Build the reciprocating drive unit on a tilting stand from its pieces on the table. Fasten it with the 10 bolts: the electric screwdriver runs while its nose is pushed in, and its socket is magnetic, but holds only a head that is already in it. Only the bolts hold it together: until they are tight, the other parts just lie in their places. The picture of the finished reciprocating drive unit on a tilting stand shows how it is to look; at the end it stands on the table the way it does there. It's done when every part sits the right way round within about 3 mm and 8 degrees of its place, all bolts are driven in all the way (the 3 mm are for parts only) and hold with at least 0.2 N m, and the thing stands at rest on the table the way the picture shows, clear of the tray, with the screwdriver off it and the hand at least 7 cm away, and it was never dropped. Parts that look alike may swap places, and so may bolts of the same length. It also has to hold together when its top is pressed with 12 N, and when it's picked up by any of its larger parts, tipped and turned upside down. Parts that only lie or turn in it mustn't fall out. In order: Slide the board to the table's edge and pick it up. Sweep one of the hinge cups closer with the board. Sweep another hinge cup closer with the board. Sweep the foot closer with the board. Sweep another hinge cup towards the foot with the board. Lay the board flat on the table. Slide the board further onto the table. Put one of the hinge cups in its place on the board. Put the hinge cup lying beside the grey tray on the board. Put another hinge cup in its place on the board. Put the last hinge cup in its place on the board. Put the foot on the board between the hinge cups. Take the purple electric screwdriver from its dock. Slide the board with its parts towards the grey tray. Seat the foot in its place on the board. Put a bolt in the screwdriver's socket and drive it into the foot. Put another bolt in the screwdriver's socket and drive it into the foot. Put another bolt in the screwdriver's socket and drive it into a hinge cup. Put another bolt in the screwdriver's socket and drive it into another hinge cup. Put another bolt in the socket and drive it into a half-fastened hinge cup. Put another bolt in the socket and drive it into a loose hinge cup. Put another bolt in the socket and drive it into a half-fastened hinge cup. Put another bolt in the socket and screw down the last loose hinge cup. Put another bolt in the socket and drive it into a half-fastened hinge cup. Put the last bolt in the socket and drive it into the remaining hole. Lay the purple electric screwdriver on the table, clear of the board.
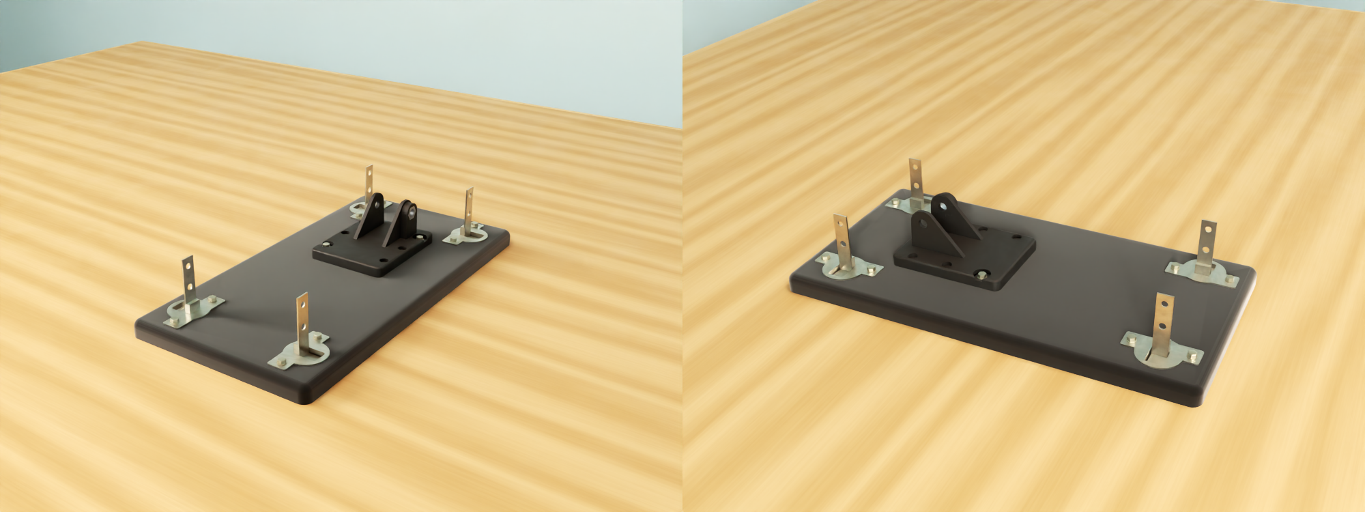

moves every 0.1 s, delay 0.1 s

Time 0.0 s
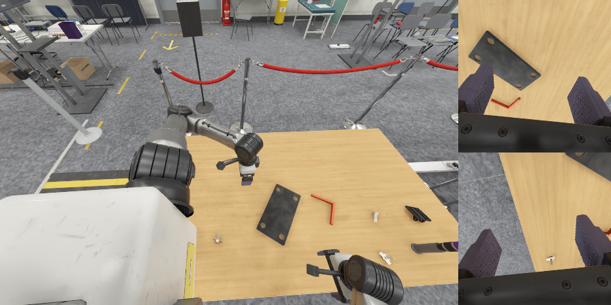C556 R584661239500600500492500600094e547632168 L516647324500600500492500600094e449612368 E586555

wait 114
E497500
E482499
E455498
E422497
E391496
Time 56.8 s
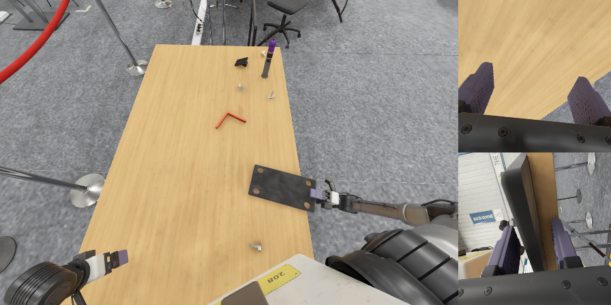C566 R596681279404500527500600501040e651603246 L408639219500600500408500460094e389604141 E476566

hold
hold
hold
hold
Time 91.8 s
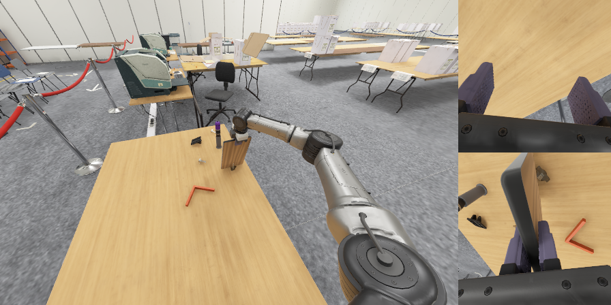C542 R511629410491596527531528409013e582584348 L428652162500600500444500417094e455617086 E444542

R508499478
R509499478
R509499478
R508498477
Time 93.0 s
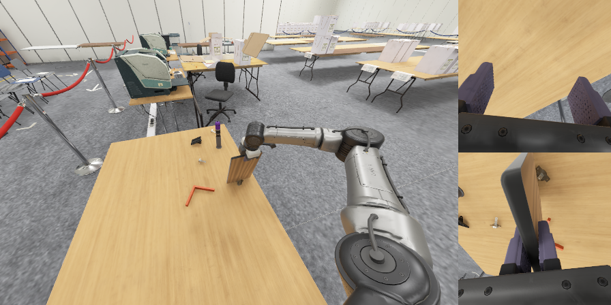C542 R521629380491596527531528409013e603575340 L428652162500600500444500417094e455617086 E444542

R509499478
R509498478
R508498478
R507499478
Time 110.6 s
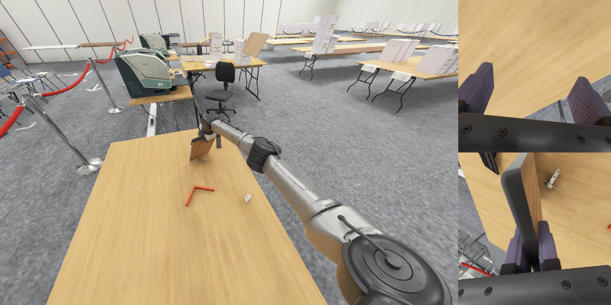C542 R463635428471587540551550430013e529592347 L428652162500600500444500417094e455617086 E444542

hold
R501498500
R502498499
R505499498501499501500
R506499497
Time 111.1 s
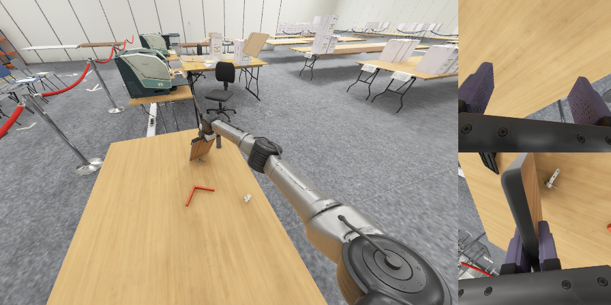C542 R464634428471587540551550430013e531592347 L428652162500600500444500417094e455617086 E444542

R508498496500498500500
R509497494500498500500
R511498493500498500500
R512499493500498500500
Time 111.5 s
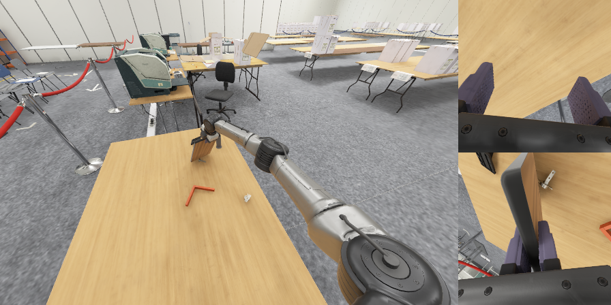C542 R467634426470587539553549431013e538593348 L428652162500600500444500417094e455617086 E444542

R514499492500497500500
R515499490500497500500
R517499489500497500500
R519498488499497499500e528496502
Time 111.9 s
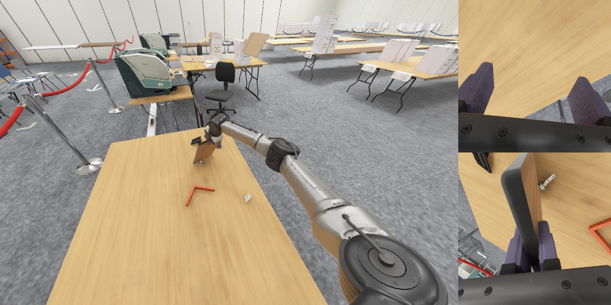C542 R474634421468587537556549433013e552595350 L428652162500600500444500417094e455617086 E444542

R521498488499496499500
R521498488500496500500
R521498487500496500500
R520497487500496499500
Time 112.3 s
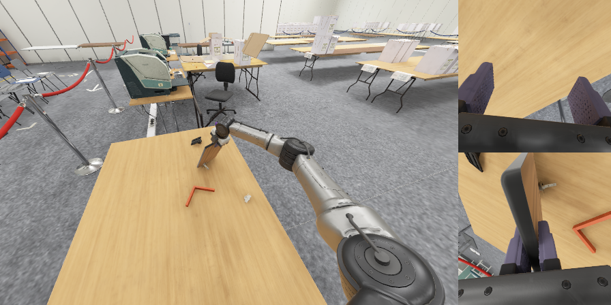C542 R483635415467588535560548436013e565594350 L428653162500600500444500417094e455617086 E444542

R519497487500496499500
R519497487500497500500
R520497487499497500500
R520497486499497499500
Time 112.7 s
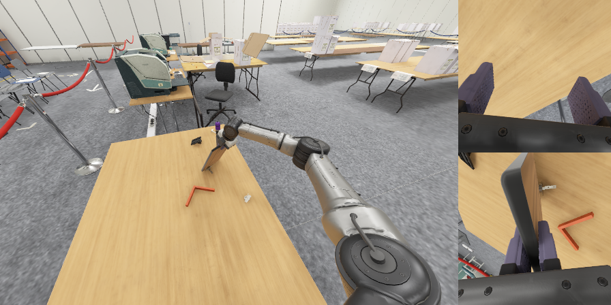C542 R491634409466588532564547439013e576591349 L428653162500600500444500417094e455617086 E444542

R519498486500498499500
R519498484
R519499483
R518499484499499499500
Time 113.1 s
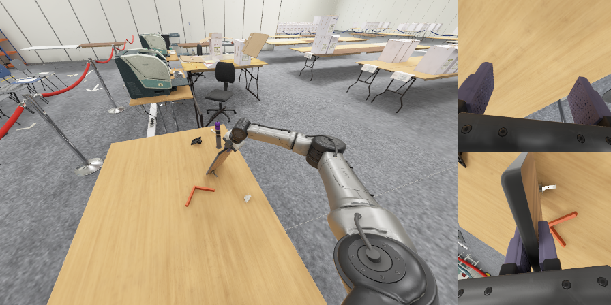C542 R499633402466589531566546440013e587587346 L428653162500600500444500417094e455617086 E444542

R518499485
R518500484
R519500483
R519500483
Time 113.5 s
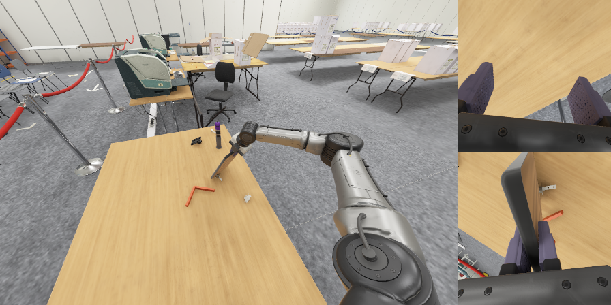C542 R507633395466589530567545441013e596581343 L428653162500600500444500417094e455617086 E444542

R518499483
R518499484
R519499484
R519498483
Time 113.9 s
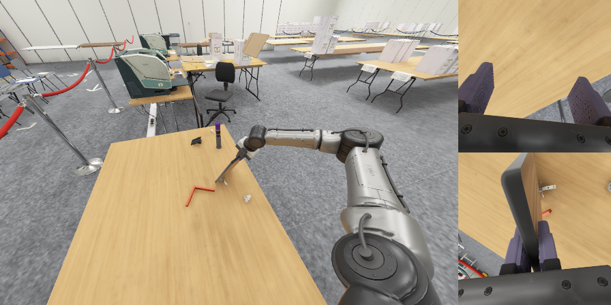C542 R515633388466589530567545441013e604574339 L428653162500600500444500417094e455617086 E444542

R518498484
R515498486e513490491
R512499490
R508498493
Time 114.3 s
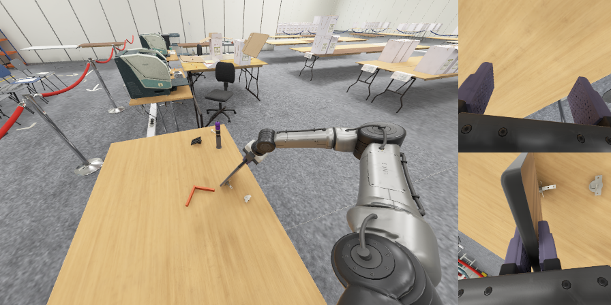C542 R522633381467590529567544441013e610569335 L428653162500600500444500417094e455618086 E444542

R504499496
R501499499
hold
hold
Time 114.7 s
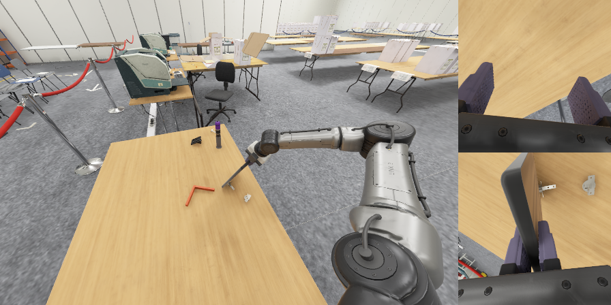C542 R524632380467590529567544441013e611567335 L428652162500600500444500417094e455617086 E444542

hold
R500499500500500500500
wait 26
R500498501 L499498502501499499500
R500497502 L498495504503496497500e497495500
R499494504 L497490507506491495500e493490498
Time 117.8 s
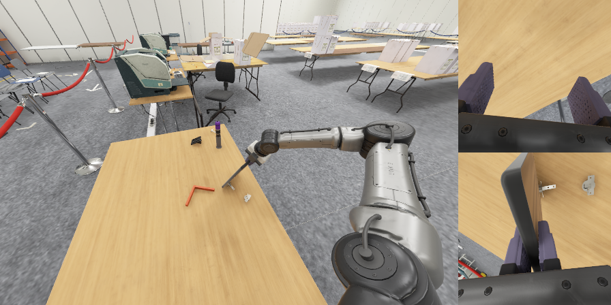C542 R524632380467590529567544440013e611567335 L428652163501600501445502416094e454617086 E444542

R498492506 L495484510509486492500
R497487507 L493478513512482488500
R497480509 L492473516514479485500
R498474509501501501500 L492471517514478483500
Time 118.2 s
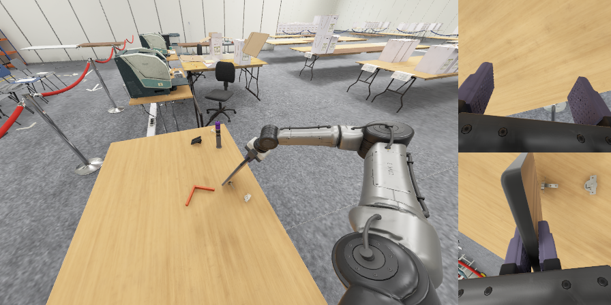C542 R523628382468590528567543440013e610568335 L426643167513598518467521408094e453617087 E444542

R498470507502501502500 L491470516513478481500
R502472506504503502500 L491470516512478479500
R509478505505505502500 L492470517511479478500
R517486504508508502500 L492470518510481477500
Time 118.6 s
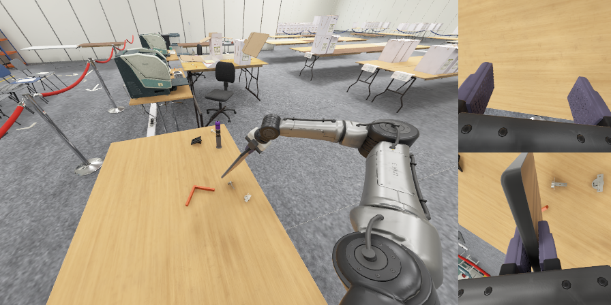C542 R523617385468589532565546439013e611566334 L422630174530585543508542410094e450621091 E444542

R523494503510511503500 L492470517509482476500
R527499501511513503500 L491470517508483475500
R529501499511514503500 L491469517508484474500
R529502499512514503500 L490468516507486472500
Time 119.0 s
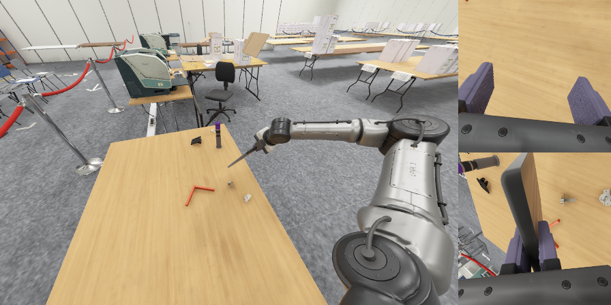C542 R534615386472581551552558437013e617559328 L418617182544565562547542423094e445621095 E444542

R530503500512514503500e514493484 L490468515507488471500e489502510
R531502500512514503500 L490468515506489471500e490508515
R531502500512514503500 L491468515505490470500
R531502501512514503500 L491470514505492471500
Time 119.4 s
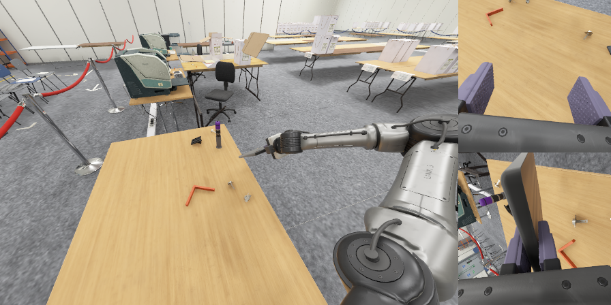C542 R549617386484567572534572440013e625555320 L413601189554533577577518439094e439623101 E444542

R531502501512514503500 L491473512505494474500
R531502501512514503500 L493479510504496479500
R531501501513514503500 L496486508502498486500
R531502500513514503500 L498492505501499492500
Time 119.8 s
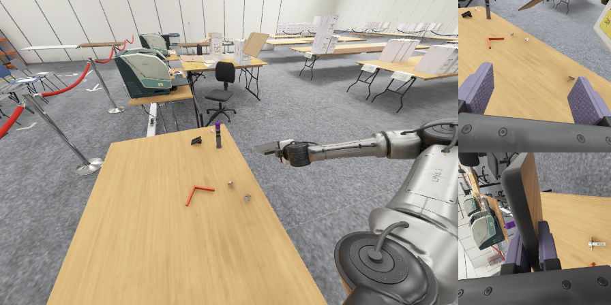C542 R562618386498553585518584448013e628555316 L410592193556511582583495444094e436624103 E444542

R530503499513514503500
R530503499512514503500
R530503500512514503500e504508497
R531502500513514502500 L501500501
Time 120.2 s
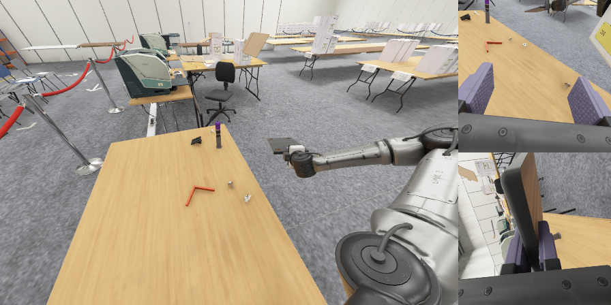C542 R574619386513539591506591460013e630557315 L410591193556509582583493445094e436624104 E444542

R531501499513514502500
R529501498512513502500
R527502498511512502500
R521502499509509502500
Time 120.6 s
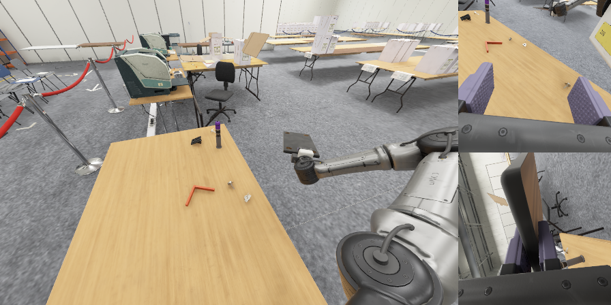C542 R587620385531524592496597476013e631559314 L410591194556509582583493445094e435623104 E444542

R514500500507506501500
R508499501504503500500
R503499501
R501499501502500499500
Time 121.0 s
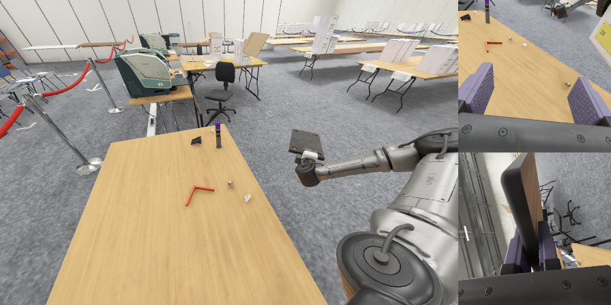C542 R592621385538519590492598483013e631560314 L410591194556509582583493445094e435623104 E444542

R500499500503500498500
hold
hold
R500498501
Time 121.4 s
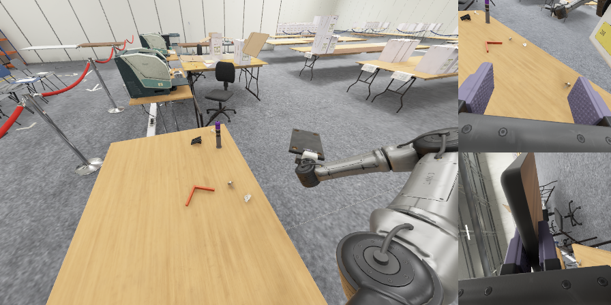C542 R592621385538518591493598484013e630560315 L410591194556509582583493445094e435623104 E444542

R500498501
hold
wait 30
B498498500
B492490500
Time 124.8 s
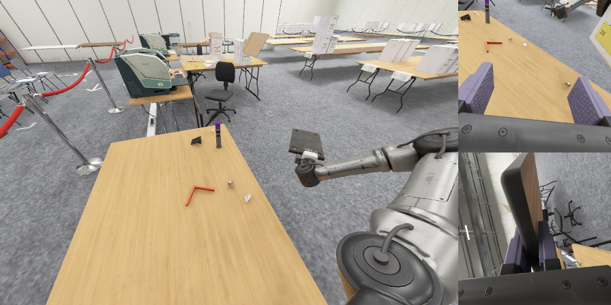C542 R592621385538518591493598484013e631560315 L410591194556509582583493445094e436623104 E444542

B484478500
B475467500
B468460499
B465457499
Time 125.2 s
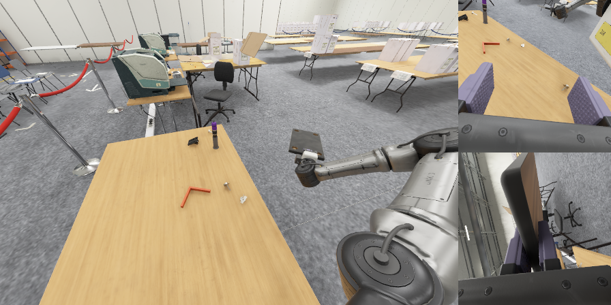C541 R598624390538518591493598484013e640563321 L417594198555509583583493445094e446627109 E444542

R501499500502500499500 B467458500
B473464500
B480474500
B489487500
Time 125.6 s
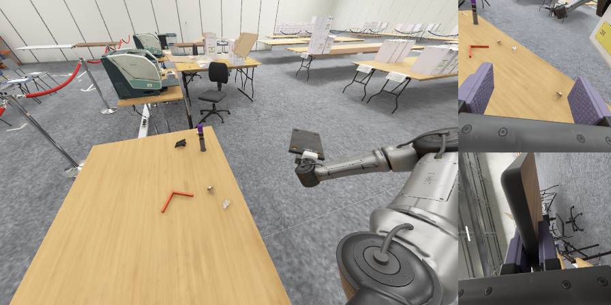C541 R593622394538517591494599484013e631562324 L412593202556509583583493445094e437625113 E444542

B498497503
B502501512
B501502524
B500501537
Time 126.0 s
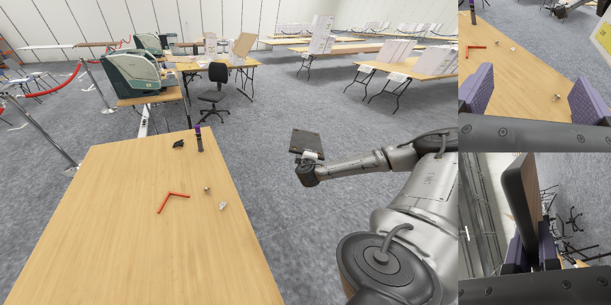C542 R594619386536517592494598484013e632559318 L416589190554509584584493447094e446622100 E444542

B500499548
B499499557
B499500564
B500500571
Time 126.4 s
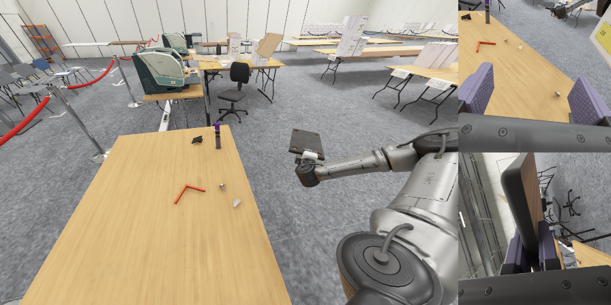C542 R586620390533517593494598484013e624560324 L414590189551509585586493449094e447623098 E444542

B500500575
B500500577
B500500577
B500500575
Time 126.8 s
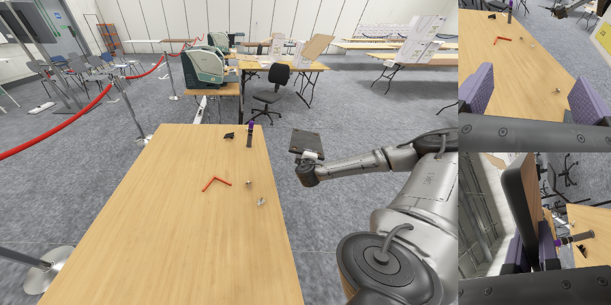C542 R586621390536517592494598484013e626560321 L410590193553509584585493447094e438623104 E444542

B500500571
B500500565
B500500558
B500500548
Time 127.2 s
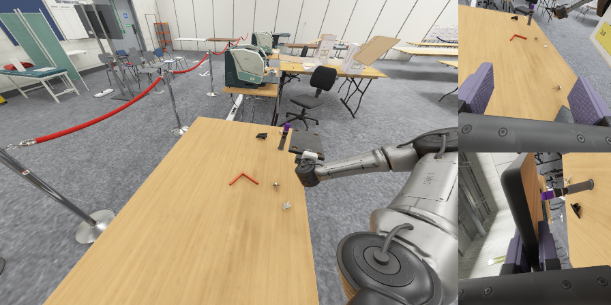C542 R589620391537517591494598484013e629559322 L411590196554509583584493446094e438622107 E444542

B500500538
R501498500501500498500 B500500526
B500500514
hold
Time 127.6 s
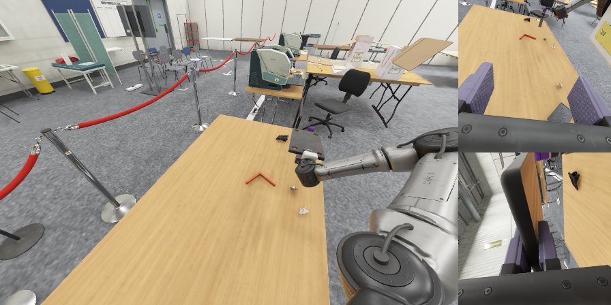C542 R591623389537518591495598483013e630562320 L412592194554509583584493446094e439625105 E444542

R500499501
R500499501503500500500
hold
hold
